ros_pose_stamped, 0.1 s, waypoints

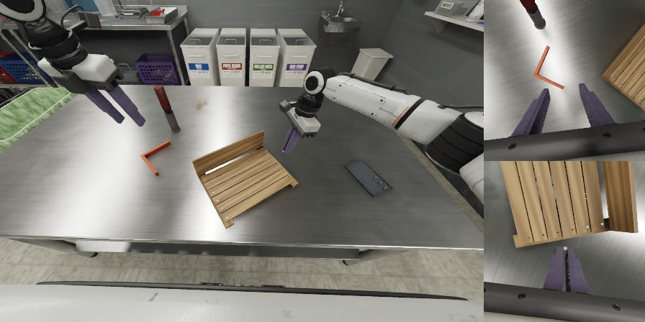R 574 -157 79, -3 13 -99, 97 25 0, 6. L 514 329 255, 20 -4 -98, -17 -98 1, 56. Base. Head 2 51. Camera 146 2 533, 63 2 -78, 3 -100 0
right_pose: {position: {x: 0.5744, y: -0.1565, z: 0.0793}, orientation: {x: -0.609, y: -0.790, z: -0.040, w: 0.052}}
right_gripper: {position: 0.0060}
left_pose: {position: {x: 0.5138, y: 0.3293, z: 0.2555}, orientation: {x: 0.991, y: -0.087, z: 0.103, w: 0.012}}
left_gripper: {position: 0.0561}
base: {forward: 0.0000, left: 0.0000, turn_left: 0.000}
head: {pan: 0.029, tilt: 0.888}

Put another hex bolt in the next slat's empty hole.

right_pose: {position: {x: 0.5787, y: -0.1275, z: 0.0721}, orientation: {x: -0.610, y: -0.784, z: -0.072, w: 0.089}}
right_gripper: {position: 0.0000}
left_pose: {position: {x: 0.5136, y: 0.3292, z: 0.2553}, orientation: {x: 0.991, y: -0.089, z: 0.104, w: 0.011}}
head: {pan: 0.028, tilt: 0.888}
